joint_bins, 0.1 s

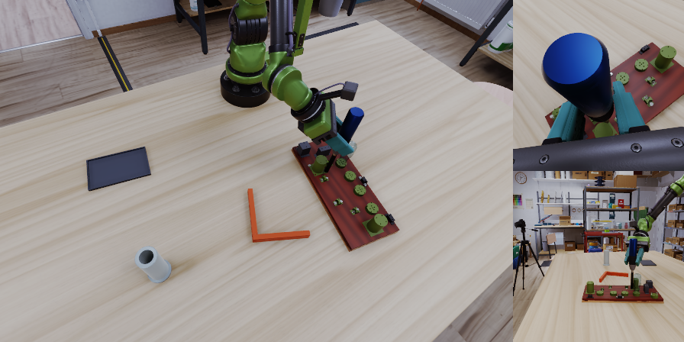R joints 12 15 -8 126 59 60 35, 406 21 143, 47 60 -65, 79 -62 0, 37. Camera 622 -380 588, -45 34 -83, 52 85 7

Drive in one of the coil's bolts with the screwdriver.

128 128 128 128 128 128 128 2
